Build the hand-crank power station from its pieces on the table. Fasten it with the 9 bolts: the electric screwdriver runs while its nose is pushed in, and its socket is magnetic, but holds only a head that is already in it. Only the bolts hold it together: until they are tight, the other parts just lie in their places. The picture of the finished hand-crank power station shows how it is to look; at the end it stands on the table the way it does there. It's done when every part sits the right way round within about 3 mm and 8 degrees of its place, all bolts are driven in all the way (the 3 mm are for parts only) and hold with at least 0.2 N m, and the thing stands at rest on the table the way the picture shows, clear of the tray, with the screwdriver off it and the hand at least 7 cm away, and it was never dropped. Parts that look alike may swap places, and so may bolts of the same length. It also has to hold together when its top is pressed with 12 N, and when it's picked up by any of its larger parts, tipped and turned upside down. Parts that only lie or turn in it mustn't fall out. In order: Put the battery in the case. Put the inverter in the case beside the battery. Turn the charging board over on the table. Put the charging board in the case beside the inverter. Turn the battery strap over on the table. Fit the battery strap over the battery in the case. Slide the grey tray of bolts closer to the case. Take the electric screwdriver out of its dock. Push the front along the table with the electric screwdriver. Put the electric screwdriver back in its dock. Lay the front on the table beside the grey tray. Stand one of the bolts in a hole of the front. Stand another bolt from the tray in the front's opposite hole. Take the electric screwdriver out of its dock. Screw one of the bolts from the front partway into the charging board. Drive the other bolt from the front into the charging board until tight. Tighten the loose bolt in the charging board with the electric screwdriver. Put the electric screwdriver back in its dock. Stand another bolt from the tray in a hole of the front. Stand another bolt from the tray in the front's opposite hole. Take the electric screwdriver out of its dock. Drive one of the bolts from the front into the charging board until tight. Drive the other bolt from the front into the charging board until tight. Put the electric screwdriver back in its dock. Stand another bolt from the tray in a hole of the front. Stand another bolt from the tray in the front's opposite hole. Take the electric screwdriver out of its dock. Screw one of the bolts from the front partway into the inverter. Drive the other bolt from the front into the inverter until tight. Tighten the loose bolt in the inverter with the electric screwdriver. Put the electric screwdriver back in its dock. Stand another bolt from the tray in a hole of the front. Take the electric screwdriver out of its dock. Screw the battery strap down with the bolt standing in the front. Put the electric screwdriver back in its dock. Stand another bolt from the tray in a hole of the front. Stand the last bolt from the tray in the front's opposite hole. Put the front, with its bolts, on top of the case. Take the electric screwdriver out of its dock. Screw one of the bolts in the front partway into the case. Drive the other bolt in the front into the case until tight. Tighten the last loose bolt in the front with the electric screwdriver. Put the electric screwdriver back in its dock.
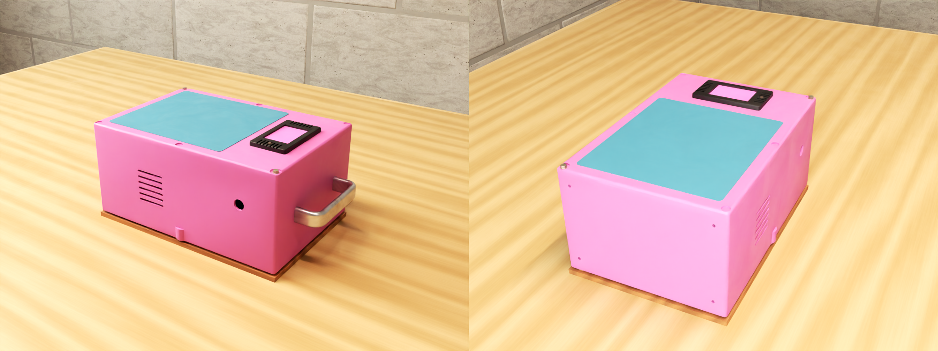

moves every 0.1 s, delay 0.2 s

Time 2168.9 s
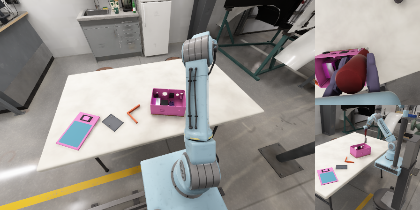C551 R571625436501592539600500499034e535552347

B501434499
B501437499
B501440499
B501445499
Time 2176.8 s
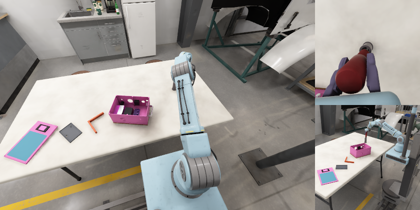C551 R546656464494590543599500513034e530587367

R500505500
R500504499
R499502499
R499503500
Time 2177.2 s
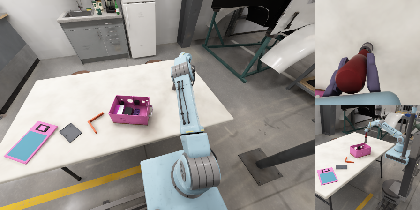C551 R546658465494590543599500513034e530588367

R499504500
R499504500
R499504500
R500498499
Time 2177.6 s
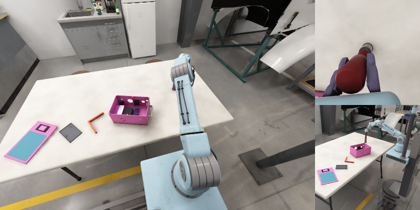C551 R546660465495590543599500513034e530589368

R500498499
hold
hold
hold
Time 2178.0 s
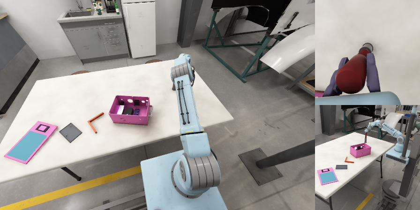C551 R546660465494590543599500513034e530589367

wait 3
R499500499500500500514
hold
hold
R500500500
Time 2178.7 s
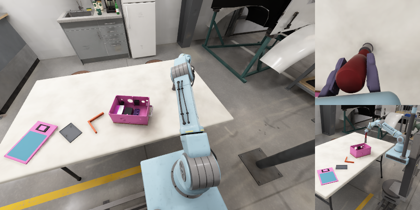C551 R545660465495590543599500513049e530589367

R501500500
R503500501
R503498500
R503492498
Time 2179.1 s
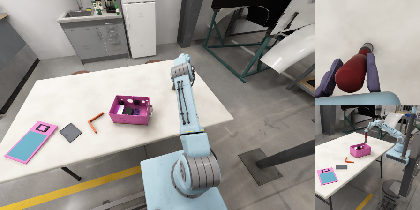C551 R546660465494590543599500513048e530589368

R502487497
R501486496
R501484496499500500500
R501479495
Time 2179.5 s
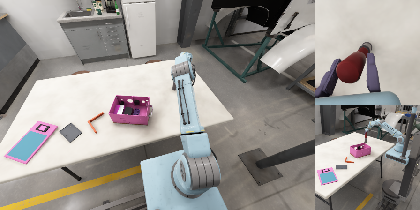C551 R547655464494590543599500513048e530585366

R501477494
R500476493
R499481495
R500490498
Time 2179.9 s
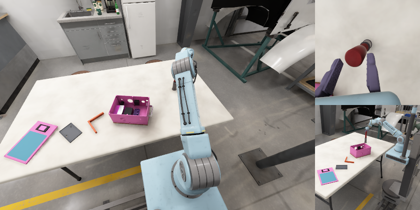C551 R547646461494590542599500513048e529578364

hold
hold
hold
hold
hold
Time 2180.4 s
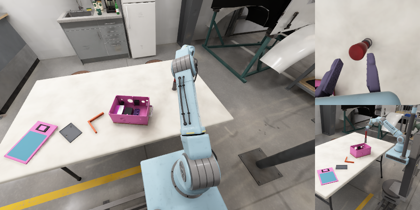C551 R547643461494590542599500513048e529577363

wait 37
R499500499500498499503
R497500496499492496500
R494500493497485492494
R491500490496478489500
R489501488495472487490
R488501487494470486500
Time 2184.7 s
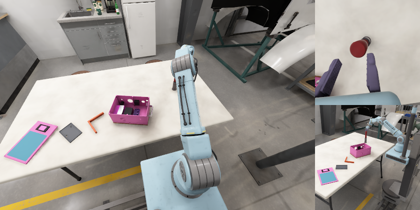C551 R545643459496592539595492529047e528575362

R488500487494469487500
R487500487494469488500
R487500486493468488495
R487501487492468489500
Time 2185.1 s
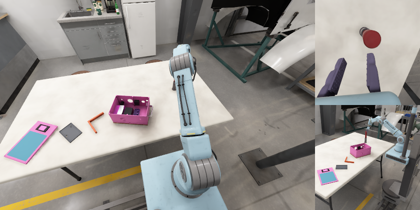C551 R539643452499596529565479573041e526572360

R488500488492468490497
R488500487492467491500
R486500487492467492500
R486501487492467493497
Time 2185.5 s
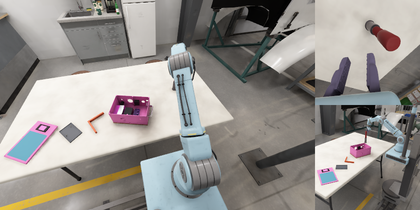C551 R535643447502598519526481595034e524571360

R487501487492467494495
R488501486491467494500
R488501487491468495496
R487501488491467496500
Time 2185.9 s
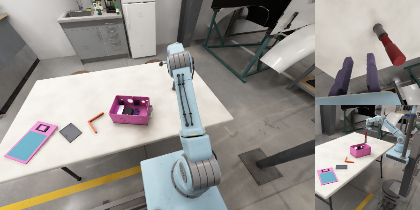C551 R529644442505599510475492597029e523570359

R487500488490467497496
R487500488490467498500
R488500487490467499497
R488500487489467500500
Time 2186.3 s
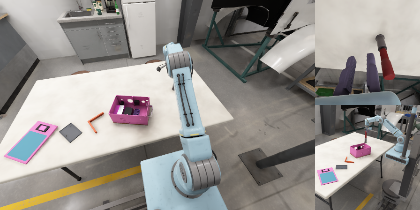C551 R523644436509600499432507573022e521570359

R488500487489467501497
R487501487489467502500
R487500486489467502497
R487500486488467503500
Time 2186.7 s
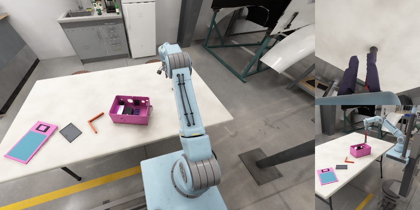C551 R518644431512599489406515530018e521571359

R487500487488468504496
R488500488488469505500
R489499489489471506500
R491499491491476505500
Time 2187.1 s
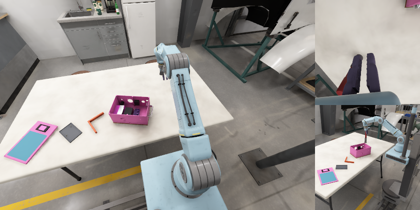C551 R513644425515596478403511480012e519572359

R494500493493484504500
R496500496496492502500
hold
R500500500
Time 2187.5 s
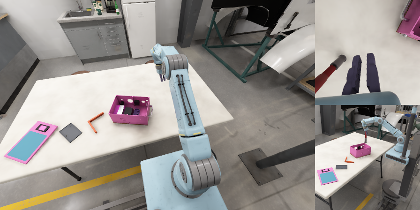C551 R509644421517594471413500450012e518573360

hold
hold
B500502500
B500506500
B500513500
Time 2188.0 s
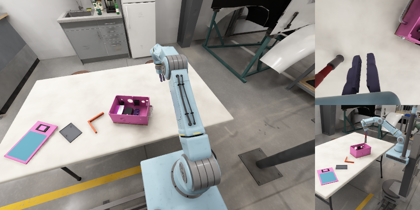C551 R509644421517594471414500449012e518573360

B500521500
B499529500
B499536500
B500541500
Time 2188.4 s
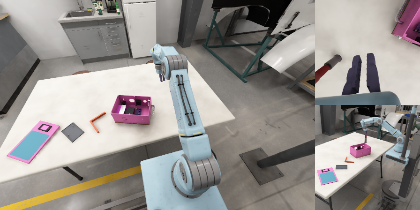C551 R509644421517594471414500450012e516573359

B499547500
B499553501
B499557501
B499560500
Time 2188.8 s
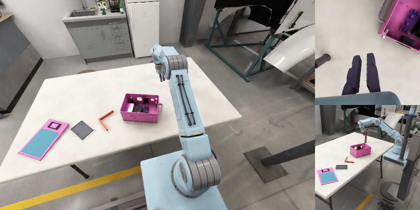C551 R509644421517594471414500450012e515573359

B499564500
B498567500
B499569501
B499569501
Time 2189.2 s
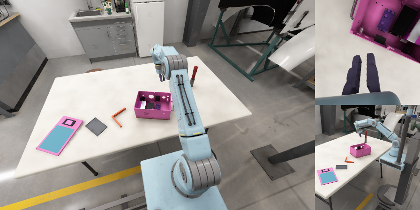C551 R509644421517594471414500450012e515573359

B499569500
B499570500
B499569500
B499567500
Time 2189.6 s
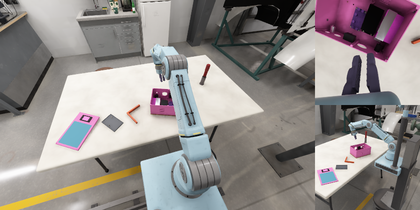C551 R509643421517594471414500450012e515573359

R500500500 B499565500
B499561501
B499557501
B499552500
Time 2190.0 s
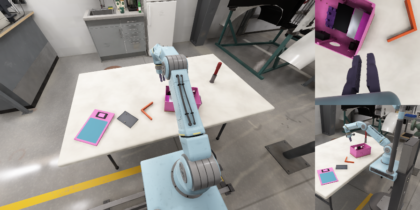C551 R509644421517594471414500450012e518573360

B499547500
B500541500
B500534500
B499528500
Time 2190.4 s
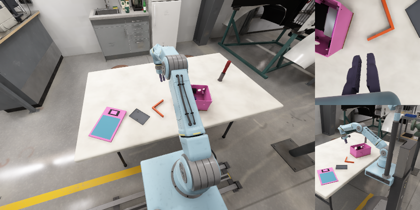C551 R509644421517594471414500450012e516573360

B499522500
B500514501
B500506500
hold
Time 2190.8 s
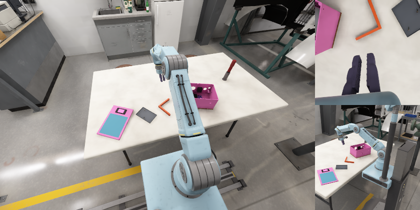C551 R509644421517594471414500450012e518573360

hold
hold
hold
hold
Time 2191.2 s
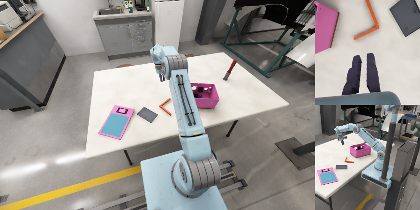C551 R509644421517594471414500450012e518573360

hold
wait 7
R495506495498500499500
R489513489496500498500
R481522483494500496500
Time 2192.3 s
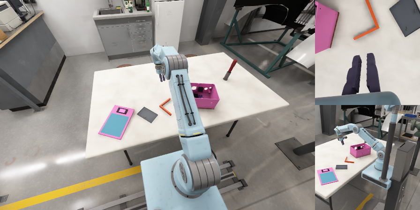C551 R508645421517594470414500450012e517574360

R476527478492500495500
R474532474490500494500
R474534472490500494500
R473534473490500494500
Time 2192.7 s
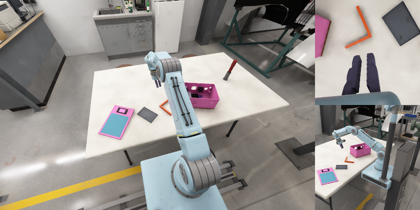C551 R497658410525587458414500450012e510579360

R472534473490500494500
R471535472490500494500
R471534471490500495500
R471534472490500495500
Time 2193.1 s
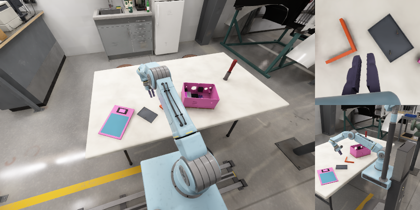C551 R487671399531579447414500450012e499591361

R473533473490500494500
R476532475490500494500
R479530476492500495500
R486526481495501497500
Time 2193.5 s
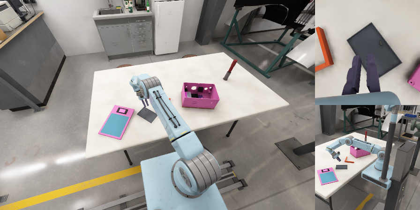C551 R475685388538567436414500449012e489608360

R494520486497500499500
R500512493
R500505497499500500500
hold
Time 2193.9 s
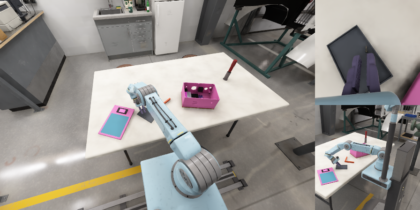C551 R471694381540562433414500449012e486616358

hold
hold
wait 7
R501501498
R502502496
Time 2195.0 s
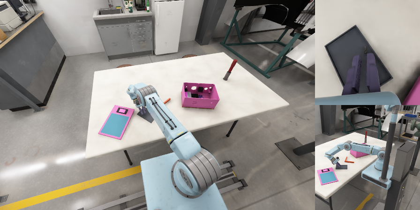C551 R471694381539562432414500450012e486616359

R503503496500499500500
R504503496
R503503496501499500500
R503502496
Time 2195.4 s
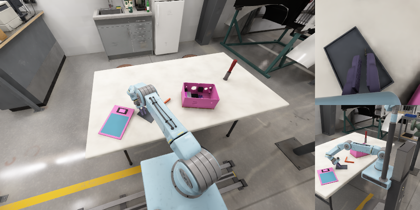C551 R472695380540562432414500449012e486615359

R503502496500499500500
R503503496
R503503496500499500500
R503503496500499500500
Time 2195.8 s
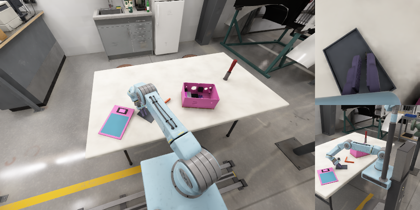C551 R474697378541562433415500448012e486613358

R501504497
R500504499
R500504500
R500503500
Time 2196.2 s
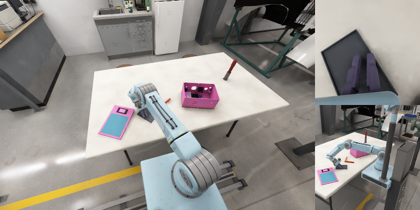C551 R474698377541562434415500447012e486613358

R500502500
R500501500
R500500500
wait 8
R500500501500505500500
R501500501500512500500
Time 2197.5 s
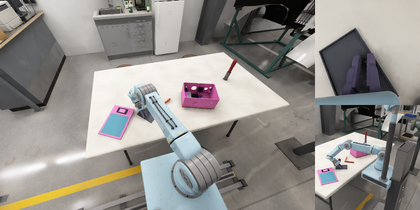C551 R474699377541562434415500447012e486614359

R502500502500516500500
R502500502500517500500
R501500501500517500500
R501500501500517500500
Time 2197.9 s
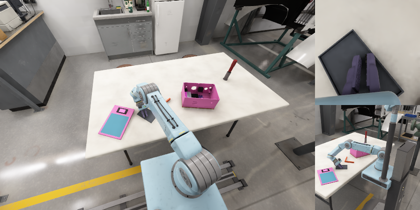C551 R475699377529562427407500463012e491613361

R502500501500517500500
R502500502500516500500
R500497504
R499493506500501500500
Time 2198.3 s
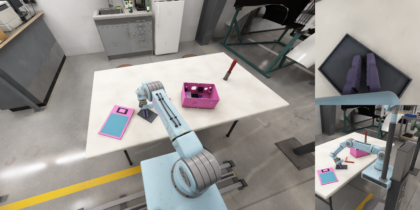C551 R476699378508562422400500490012e498611364

R497492507500496500500
R497493507500494500500
R497494507500494500500
R498493507500494500500
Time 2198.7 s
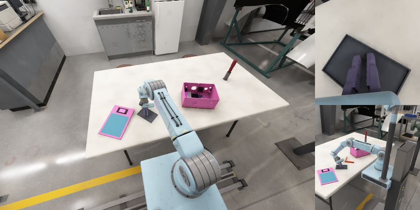C551 R475696380509562422401500489012e497612364

R499496505
hold
R500500500
hold
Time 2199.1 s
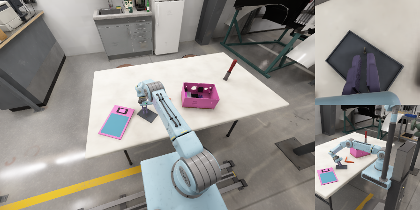C551 R474694383514562423402500482012e496614363

hold
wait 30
R501501498
R502503496
R502504495
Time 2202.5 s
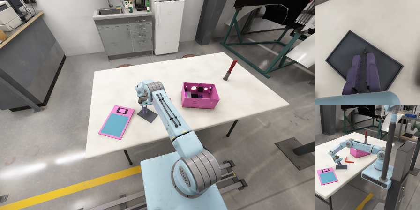C551 R474694383514562423402500482012e496613363

R502504496500501500500
R501503496
R501503496500501500500
R501503496500501500500
